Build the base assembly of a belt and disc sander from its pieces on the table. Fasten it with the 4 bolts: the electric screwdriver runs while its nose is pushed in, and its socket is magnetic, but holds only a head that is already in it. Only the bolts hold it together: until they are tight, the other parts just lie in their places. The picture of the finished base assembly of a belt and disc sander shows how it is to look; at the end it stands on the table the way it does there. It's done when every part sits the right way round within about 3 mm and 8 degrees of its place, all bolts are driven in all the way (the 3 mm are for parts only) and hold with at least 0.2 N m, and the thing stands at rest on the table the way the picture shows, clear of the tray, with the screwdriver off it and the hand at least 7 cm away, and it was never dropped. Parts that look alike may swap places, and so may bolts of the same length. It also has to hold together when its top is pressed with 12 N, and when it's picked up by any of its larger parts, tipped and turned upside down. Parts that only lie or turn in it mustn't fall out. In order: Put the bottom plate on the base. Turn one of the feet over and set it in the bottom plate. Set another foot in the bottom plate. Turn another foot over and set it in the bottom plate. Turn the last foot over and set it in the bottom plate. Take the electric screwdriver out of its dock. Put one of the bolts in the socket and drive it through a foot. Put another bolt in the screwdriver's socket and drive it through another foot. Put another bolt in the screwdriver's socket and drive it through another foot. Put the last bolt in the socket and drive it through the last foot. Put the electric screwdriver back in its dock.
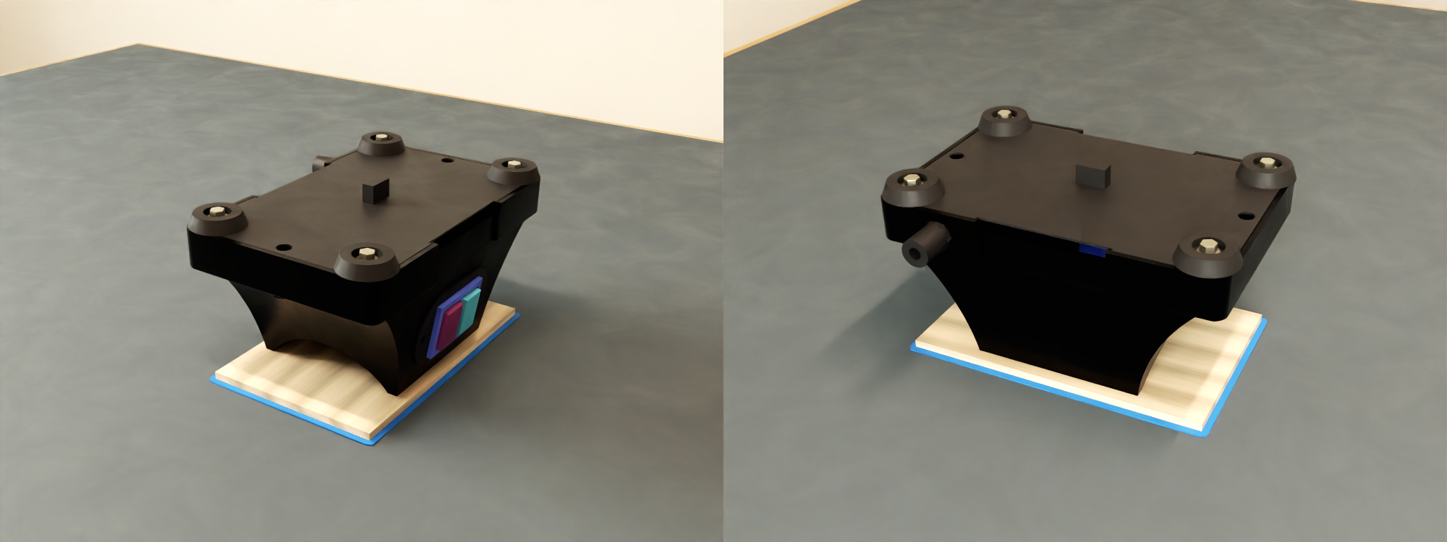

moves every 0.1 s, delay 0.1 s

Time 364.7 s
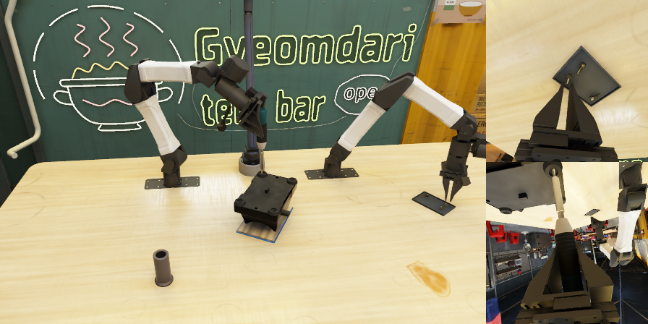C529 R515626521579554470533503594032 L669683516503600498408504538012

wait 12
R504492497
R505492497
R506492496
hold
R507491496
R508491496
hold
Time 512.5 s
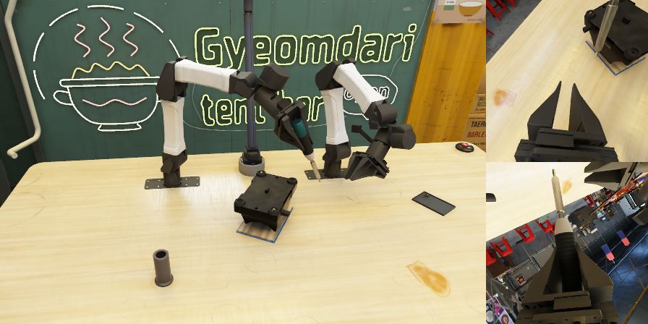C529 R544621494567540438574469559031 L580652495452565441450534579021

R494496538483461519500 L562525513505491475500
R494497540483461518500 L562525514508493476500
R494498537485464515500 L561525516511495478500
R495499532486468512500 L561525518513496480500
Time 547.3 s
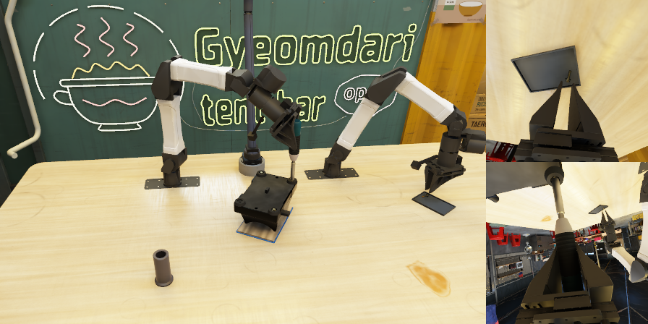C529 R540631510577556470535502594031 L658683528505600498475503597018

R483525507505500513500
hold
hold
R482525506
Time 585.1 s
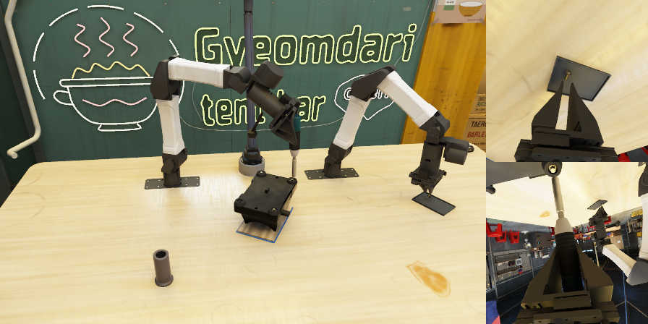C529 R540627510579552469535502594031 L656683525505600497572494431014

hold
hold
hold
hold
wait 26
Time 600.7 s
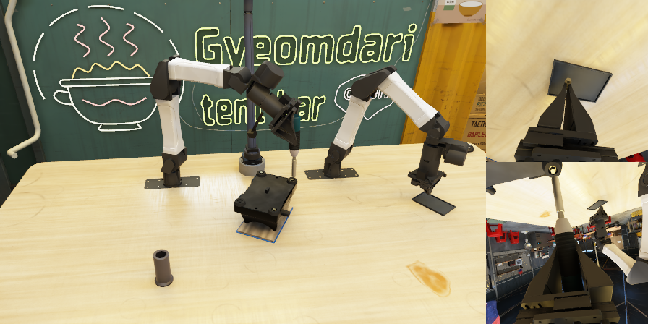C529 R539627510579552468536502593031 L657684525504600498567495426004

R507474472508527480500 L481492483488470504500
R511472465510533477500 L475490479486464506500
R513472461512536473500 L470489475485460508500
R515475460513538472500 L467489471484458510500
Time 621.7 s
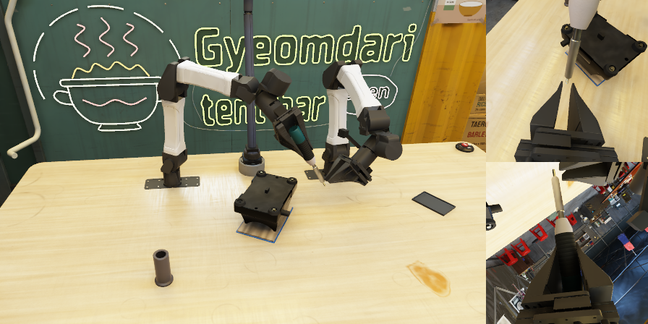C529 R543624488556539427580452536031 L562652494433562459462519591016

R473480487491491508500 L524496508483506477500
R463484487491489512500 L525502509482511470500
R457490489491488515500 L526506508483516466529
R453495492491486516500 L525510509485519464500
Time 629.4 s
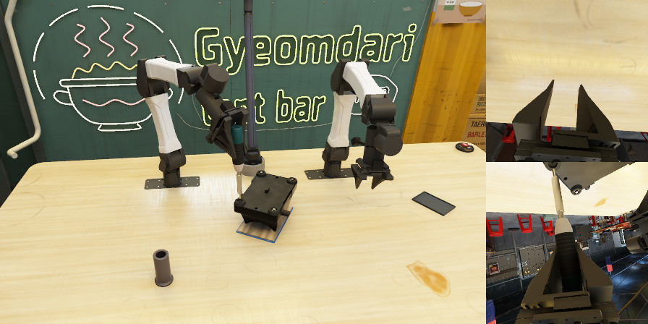C529 R496624480557552437573502568031 L591663500498599485600502499045

R508498494498500498500
R507497493
R506496494498500498500
hold
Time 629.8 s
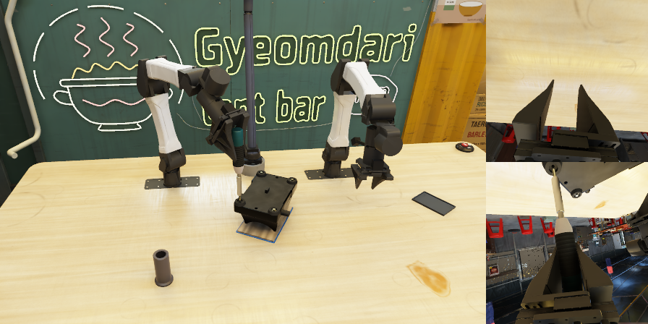C529 R497626480557554438573502568031 L591663500498599485600502499045

hold
hold
hold
hold
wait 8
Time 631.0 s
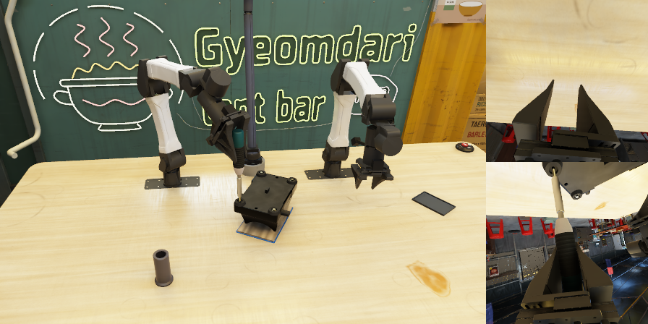C529 R497626480557554438573502568031 L591663500498599485600502499045

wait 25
R505492494
hold
hold
R506491494
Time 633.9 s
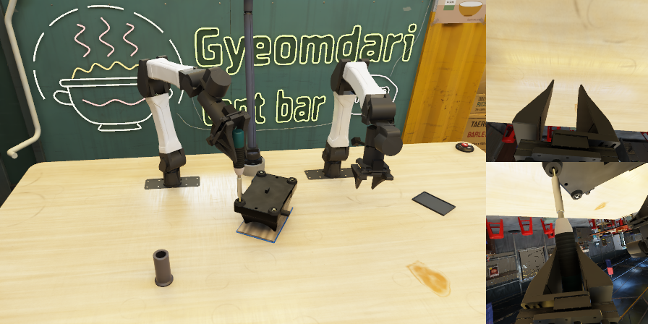C529 R497627480556555438573502568031 L591663500498599485600502499045

R507491493
R507492493
R507491493
R507490493
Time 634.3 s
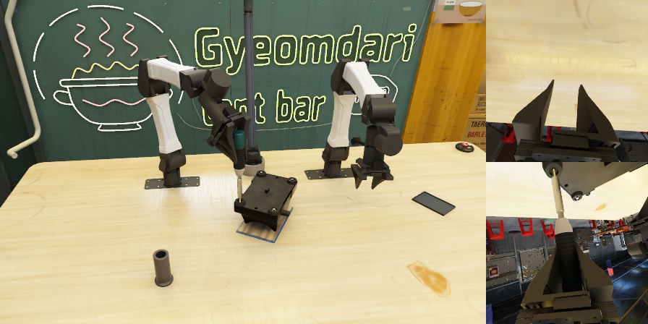C529 R498627480556555439573502568031 L591663500498599485600502499045

R507490492
hold
hold
R507488493
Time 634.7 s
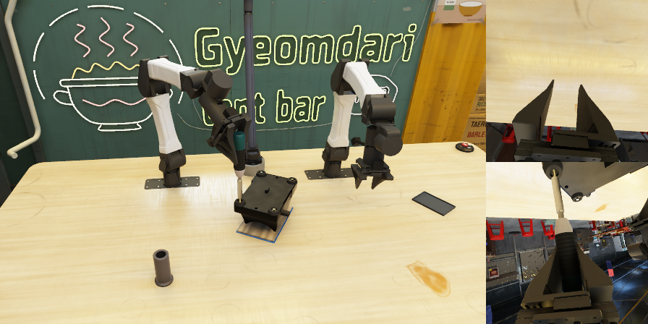C529 R498628479556556439573502568031 L591663500498599485600502499045

hold
hold
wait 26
R506488494
R506487495
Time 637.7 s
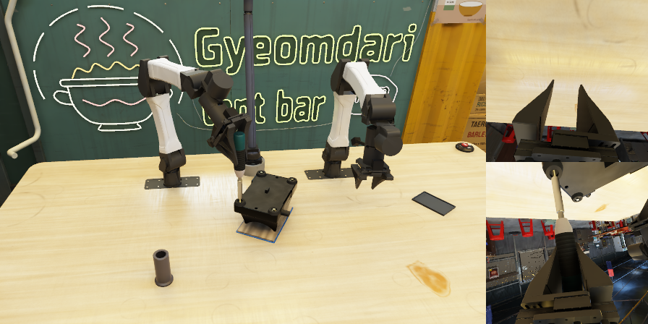C529 R498628479556556439573502568031 L591663500498599485600502499045

R505487496
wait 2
R505489495
R505490494
R506491494
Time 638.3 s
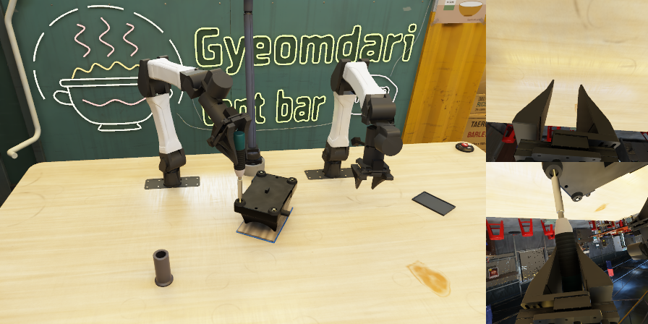C529 R498628480556556439573502569031 L591663500498599485600502499045

R506491493
R506491493
hold
hold
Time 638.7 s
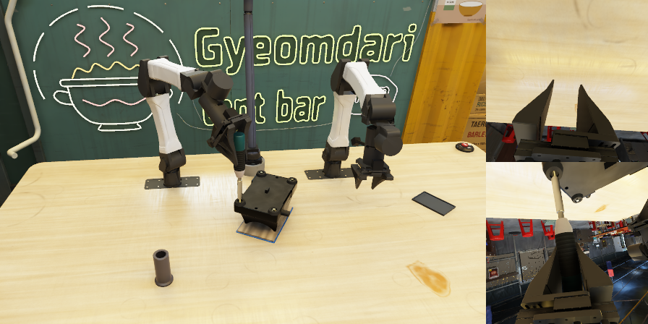C529 R498629480556556439573502568031 L591663500498599485600502499045

hold
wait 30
R506488493494500495500
R506489494
R505490494
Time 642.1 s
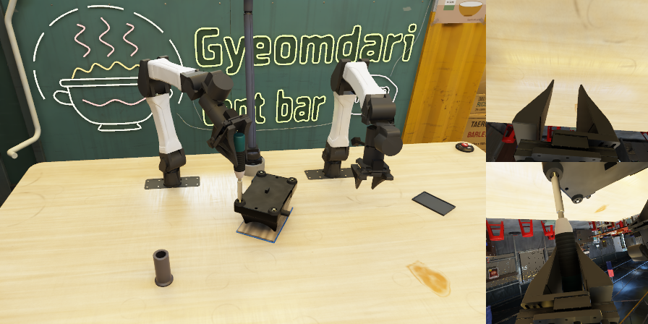C529 R498629479556556439573502568031 L591663500498599485600502499045

R505489494
R505488494495500496500
R503494496497500498500
R499503501501500501500
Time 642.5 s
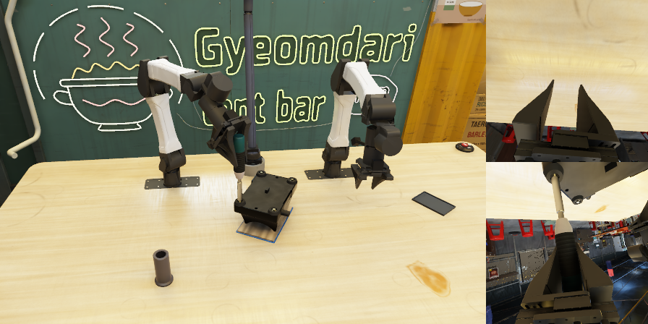C529 R498630480556556439573502568031 L591663500498599485600502499045

R494511506504500504500
R490519511508500507500
R489522513509500508500
hold
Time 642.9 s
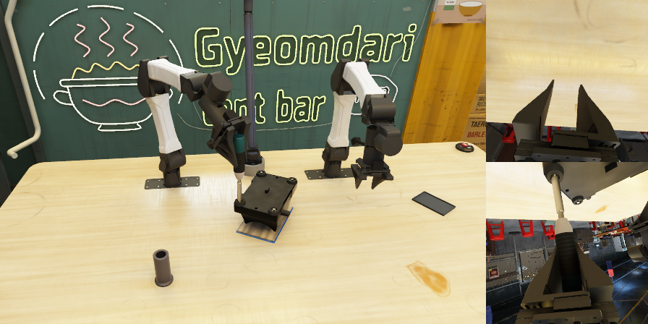C529 R498631480556557439573502569031 L591663500498599485600502499045

R489521513
hold
R489521512509500508500
hold
R488521513
hold
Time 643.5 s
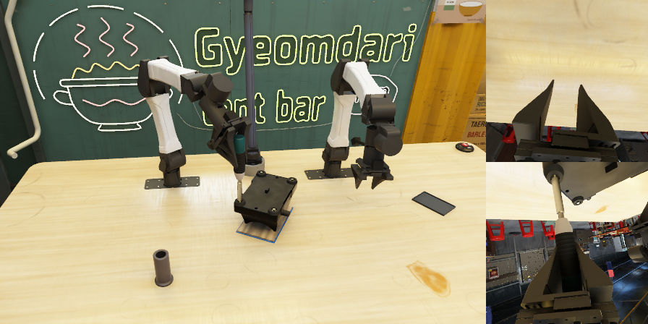C529 R498631480555557439573502568031 L591663500498599485600502499045

hold
R488521514
hold
R488521514509500508500
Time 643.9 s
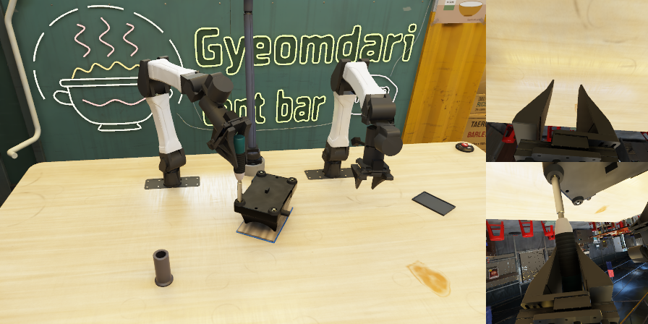C529 R498631480555557439573502568031 L591663500498599485600502499045

hold
R488522513
hold
R488523513
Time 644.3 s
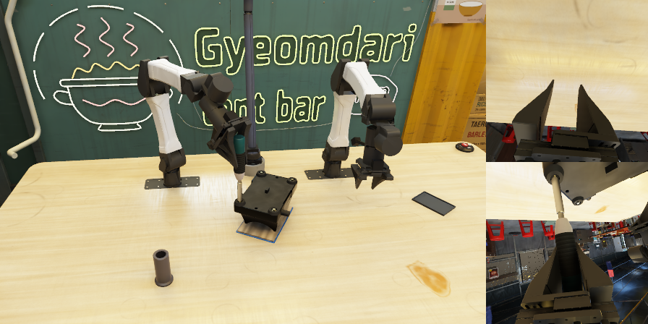C529 R498631480555557439573502568031 L591663500498599485600502499045

hold
R489522514510500509500
R489522514
R488522514
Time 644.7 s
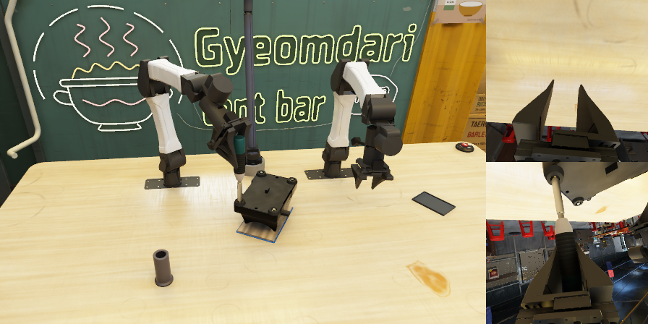C529 R498632480555557440573502569031 L591663500498599485600502499045

hold
R487523514
hold
hold
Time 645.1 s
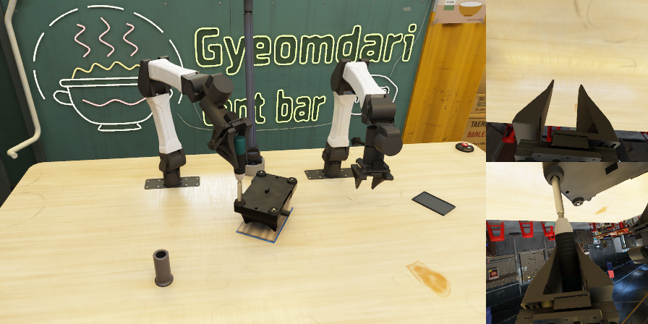C529 R498632480555558440573502569031 L591663500498599485600502499045

hold
R487523514
hold
R487523514510500509500
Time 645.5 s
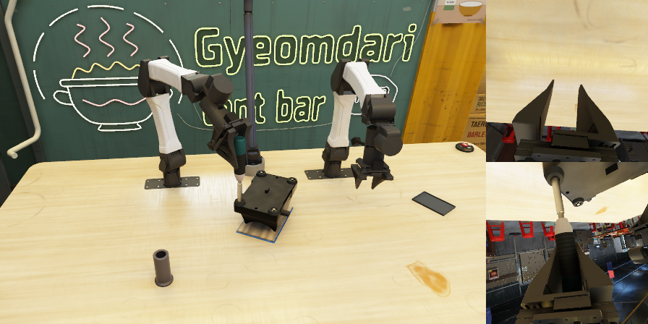C529 R498632480555558440573502569031 L591663500498599485600502499045

R487523514
hold
hold
R487523515
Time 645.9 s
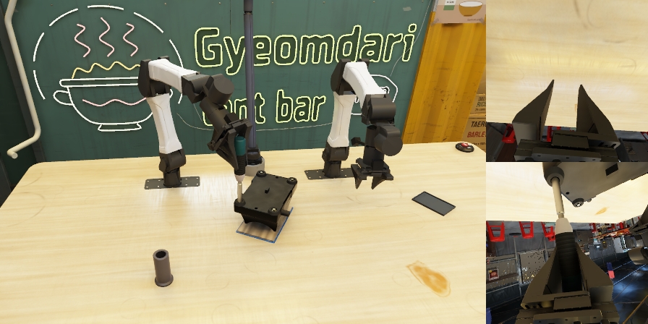C529 R498632479555558440573502569031 L591663500498599485600502499045

R487523515510500509500
R487524515
hold
hold
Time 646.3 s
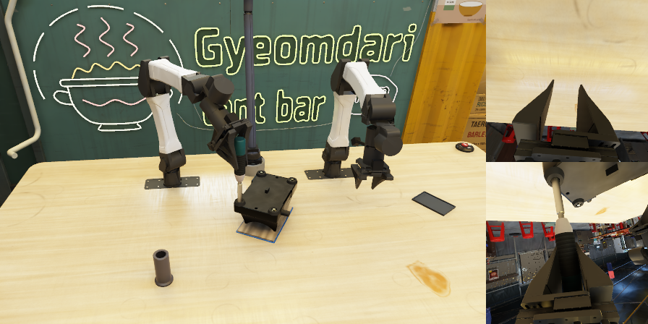C529 R498632479555558440573502569031 L591663500498599485600502499045

R487524515510501509500
hold
R487524514
R486524514
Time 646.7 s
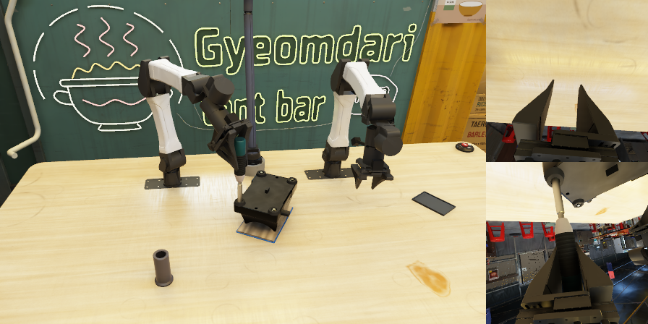C529 R498633480555558440573502569031 L591663500498599485600502499045

R486524514511501509500
hold
R486524515
R485524516511501509500
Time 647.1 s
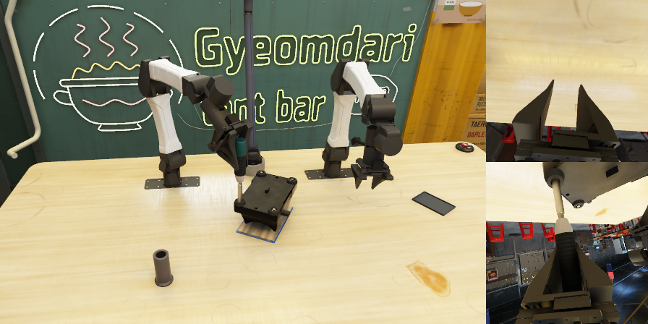C529 R498633479555559440572503569031 L591663500498599485600502499045

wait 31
R487522515510501508500
R495507505504501503500
R503492496497501497500
R506486492495501495500
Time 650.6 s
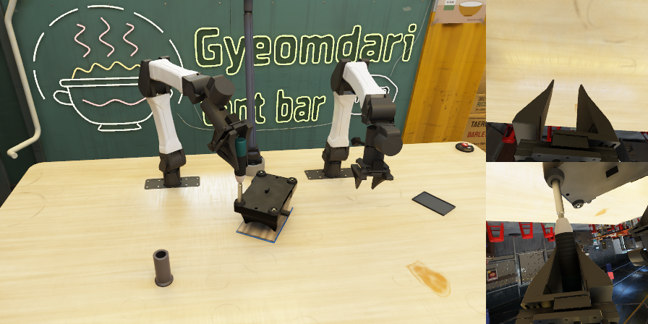C529 R498633479555559440572503569031 L591663500498599485600502499045

R508483490493501493500
R510480489492501492500
R511477488491501491500
R510473488490501491500
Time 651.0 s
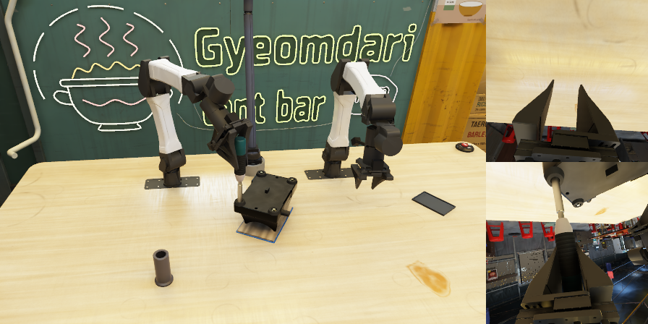C529 R498632479555557440573503569031 L591663500498599485600502499045

R509469489489501490500
R508465490489501489500
R507464492489501489500
R506473494492501492500
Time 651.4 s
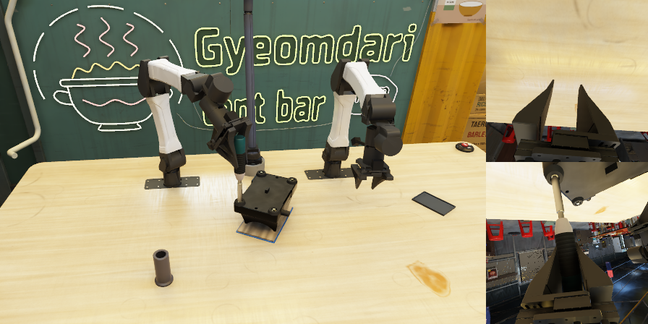C529 R498628479557554438573503569031 L591663500498599485600502499045

R502488498497501496500
R500495499499501498500
R500496499
hold
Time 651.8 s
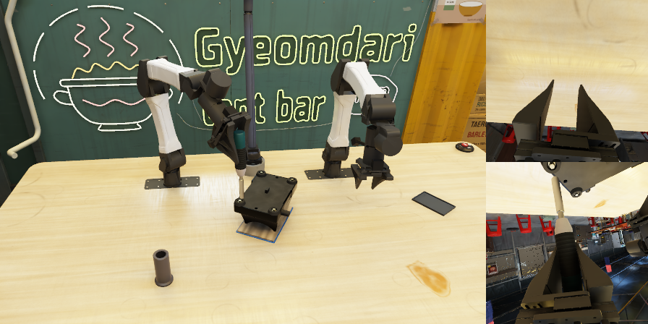C529 R498627479557553437573502569031 L591663500498599485600502499045

hold
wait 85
R502491497
R500488495496502496500
R495482491494504494500
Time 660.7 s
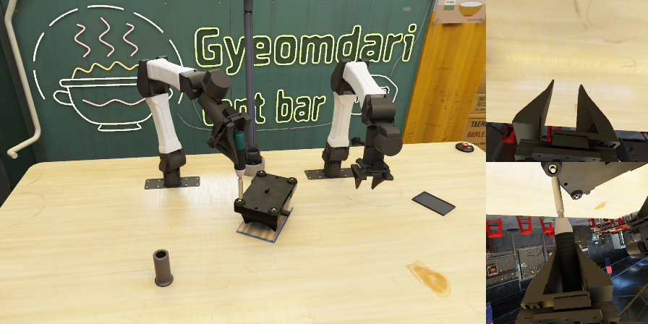C529 R498627479557553437573502569031 L591663500498599485600502499045

R487475483491507492500
R480470473489511490500
R475467462486514489500
R472464455485516489500
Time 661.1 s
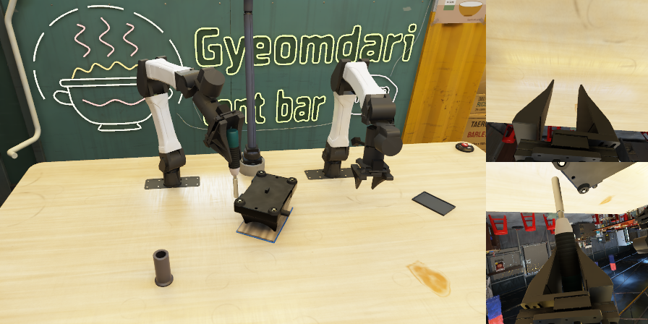C529 R492625476554550432577503564031 L591663500498599485600502499045

R469465451484517489500
R466466449484518490500
R463468450484518491500
R460472451485518492500
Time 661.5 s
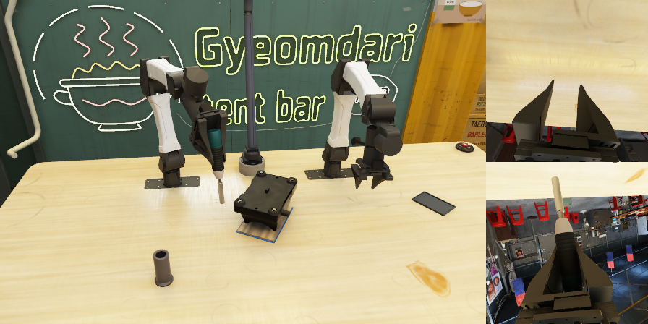C529 R480619462542540419588503547031 L591663500498599485600502499045

R457475453486517493500
R455478455487517494500
R454482457488517495500
R454487459489516496500
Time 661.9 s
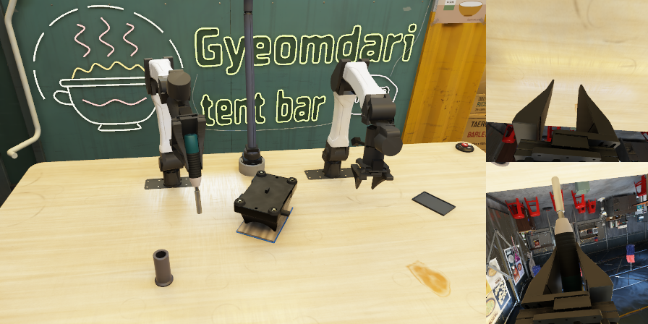C529 R466618451528534410595503531031 L591663500498599485600502499045

R454494460491516497500
R456502461493515497500
R462510463495513498500
R471515467497510498500
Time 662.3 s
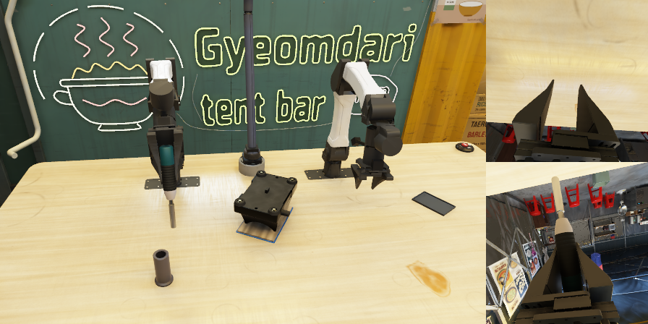C529 R452623441514534407599503516031 L591663500498599485600502499045

R481513473498507499500
R490507479497504499500
R495499484
R498493487494501498500
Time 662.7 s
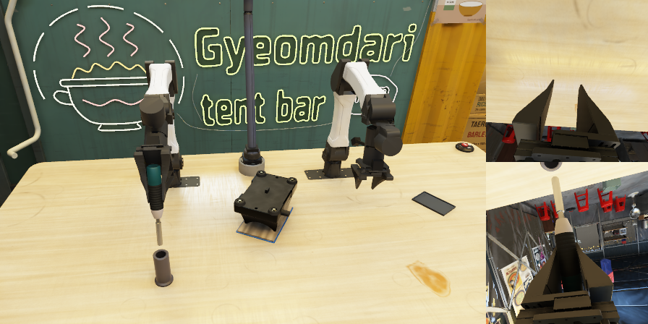C529 R447631436508539408599503511031 L591663500498599485600502499045

hold
R500487490
hold
hold
hold
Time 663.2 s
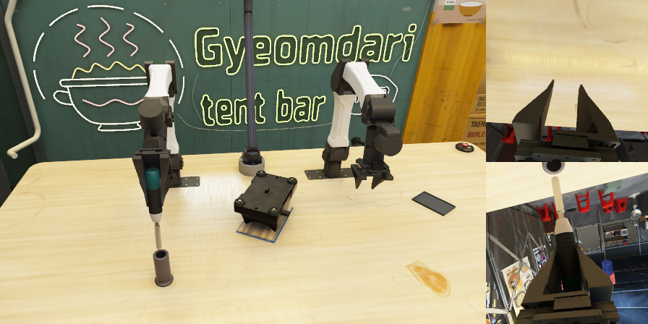C529 R446632435508540409599503510031 L591663500498599485600502499045

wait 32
R502486492
R503488491494500499500
R504491491495499499500
R504495491496499499500
R504497491497498499500
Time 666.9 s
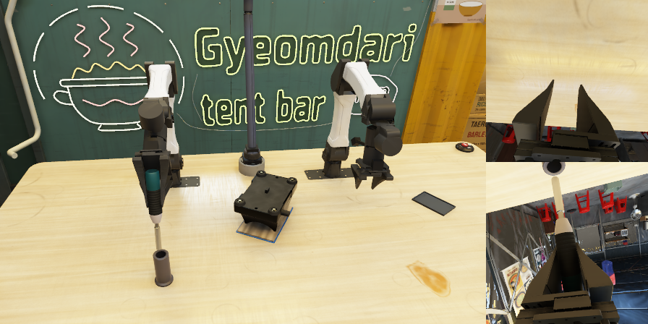C529 R447633435508541409599503510031 L591663500498599485600502499045

R505498491497498499500
R505501490498498500500
R505506488499499500500
R504511486501499500500
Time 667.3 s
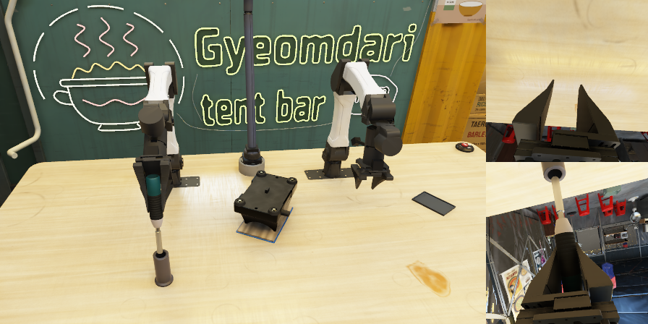C529 R448637434509544411599503511031 L591663500498599485600502499045

R503517484502499500500
R502521484503500500500
R502524484503500500500
R502522484503500500500
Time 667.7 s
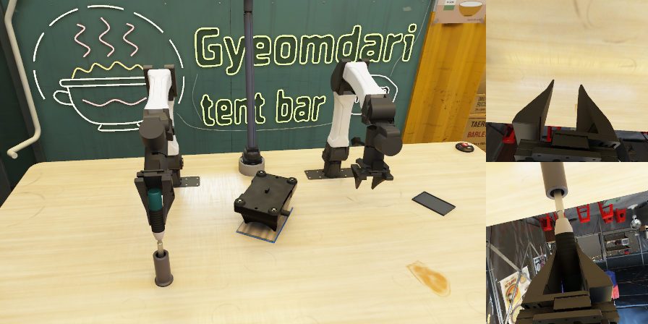C529 R448647431508551415599503512031 L591663500498599485600502499045

R502517485501500500500
R502510486500500500500
R501503488
R501497489
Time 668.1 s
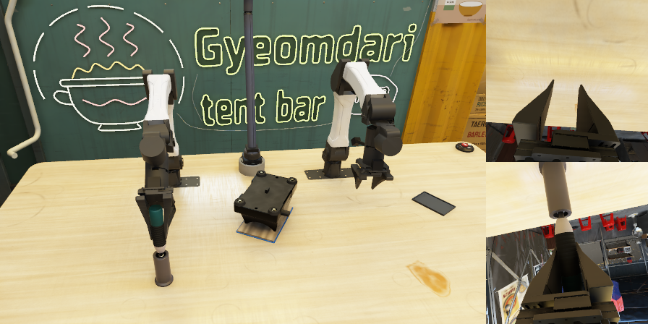C529 R448654430508557418599503512031 L591663500498599485600502499045

hold
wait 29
R500490490
hold
R501491489
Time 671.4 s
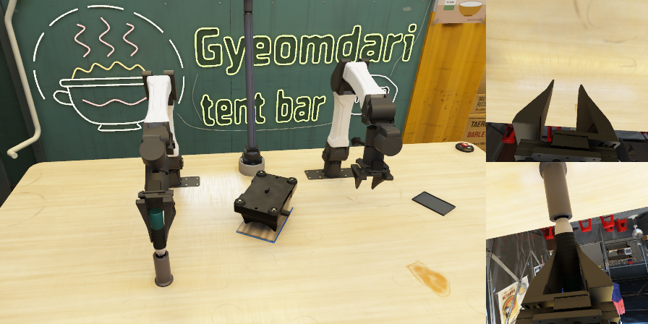C529 R448655429508557419599503512031 L591663500498599485600502499045

R502492489495499499500
R502494489496499499500
R502495489
R502496489496499500500
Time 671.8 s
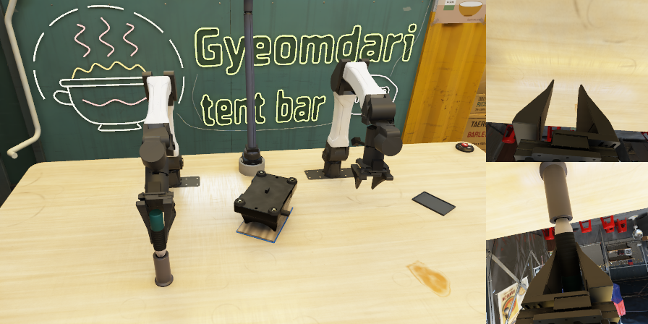C529 R448656429508558419599503512031 L591663500498599485600502499045

R502497491497500500500
R501501496499500500500
R500504500501500500500
R500503501501500500500
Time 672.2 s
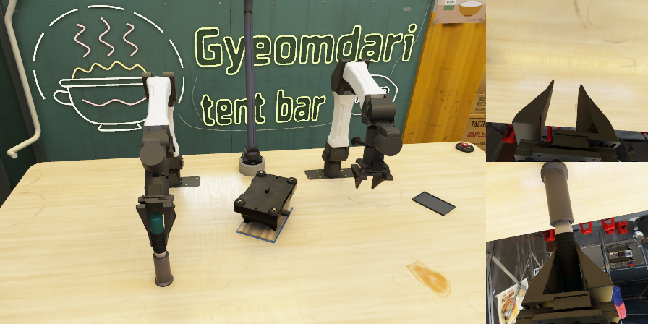C529 R448658429507560420599504512031 L591663500498599485600502499045

hold
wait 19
R500500499500500500527
hold
hold
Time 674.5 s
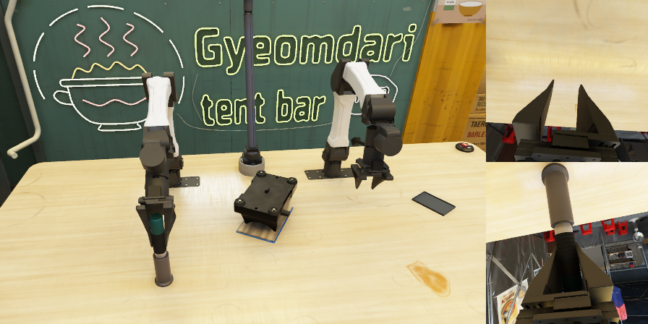C529 R448659429507560421599504512046 L591663500498599485600502499045

hold
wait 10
R500500502
R500498505
R499496513501500500500
